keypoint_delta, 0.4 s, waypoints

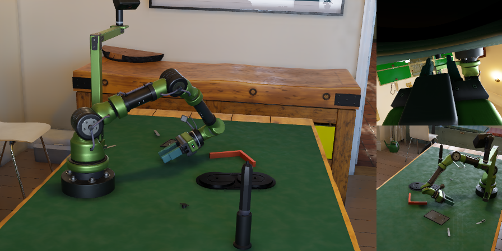R -70 666 1832, -85 46 -26, 29 0 -96, 36. Camera 1449, 1 29 96, 100 -3 0

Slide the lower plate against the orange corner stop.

R500498500
